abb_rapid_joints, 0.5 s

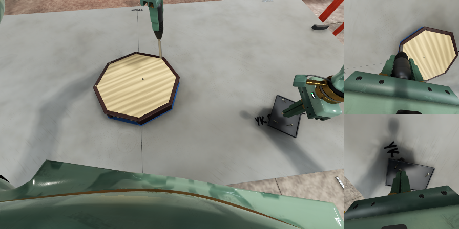R joints 116 73 -123 115 111 -77 150, 437 -351 50, 1 10 -99, 100 4 1, 2. L joints 116 13 -108 57 -103 102 -90, 639 119 189, 0 0 -100, -99 15 0, 36. Torso joints 232. Base. Camera 173 8 484, 43 6 -90, 14 -99 0
T_ROB_R: MoveAbsJ [116.0,72.5,-123.5,114.9,110.9,-77.1,149.7], vmax, fine, tool0;
T_ROB_R: g_MoveTo 1.7;
T_ROB_L: MoveAbsJ [115.9,13.4,-107.6,57.1,-103.3,102.5,-89.6], vmax, fine, tool0;
T_ROB_L: g_MoveTo 36.5;
Set_torso [232.1];
Set_base [0.0,0.0,0.0];

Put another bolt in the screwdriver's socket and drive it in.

T_ROB_R: MoveAbsJ [109.7,69.8,-113.7,114.7,130.8,-60.5,136.4], vmax, fine, tool0;
T_ROB_R: g_MoveTo 0.0;
T_ROB_L: MoveAbsJ [115.5,13.5,-107.5,57.0,-103.3,102.2,-89.7], vmax, fine, tool0;
T_ROB_L: g_MoveTo 14.5;
Set_base [-0.1,0.0,0.0];
